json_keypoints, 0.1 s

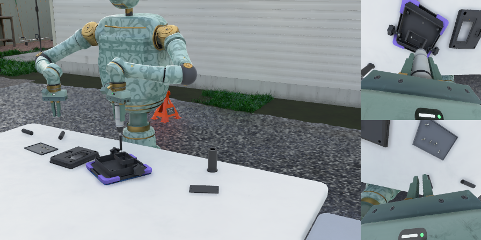R 352 -242 161, 0 0 -100, 50 -87 0, 11. L 430 220 231, 1 0 -100, -26 -97 0, 34. Base. Camera 1780 1327 742, -82 -49 -29, -51 86 -1
{"right": {"points": [352.2, -241.6, 281.1, 344.1, -228.3, 161.2, 359.4, -254.8, 161.1]}, "left": {"points": [428.2, 220.0, 351.2, 422.8, 193.9, 231.1, 436.6, 246.1, 231.2]}, "base": [0.0, 0.0, 0.000]}

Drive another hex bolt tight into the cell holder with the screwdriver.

{"right": {"points": [352.0, -241.7, 281.2, 344.0, -228.4, 161.2, 359.3, -254.9, 161.2]}, "left": {"points": [428.3, 219.9, 351.5, 427.3, 210.3, 231.4, 432.4, 229.6, 231.5]}, "base": [0.0, -0.1, 0.000]}
